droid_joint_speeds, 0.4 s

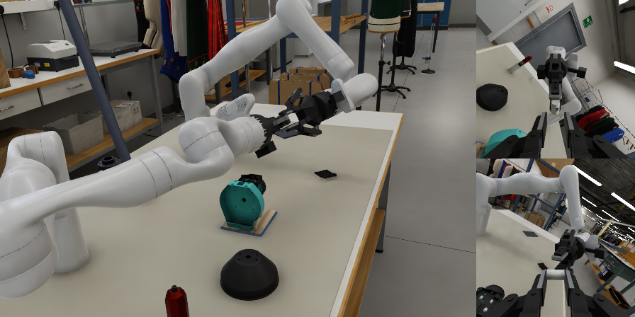R joints -43 87 -98 108 33 28 83, 497 -37 294, 3 98 -19, 87 7 49, 26. L joints -7 57 -15 79 -65 95 76, 508 33 286, -39 -92 -3, -49 18 85, 26. Camera 821 -890 605, -41 82 -39, 90 42 -6

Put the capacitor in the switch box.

[0.00, -0.55, 0.17, 0.01, -0.10, 0.10, -0.39, 0.81, -0.12, -0.09, 0.18, -0.16, 0.31, 0.07, -0.13, 0.70]
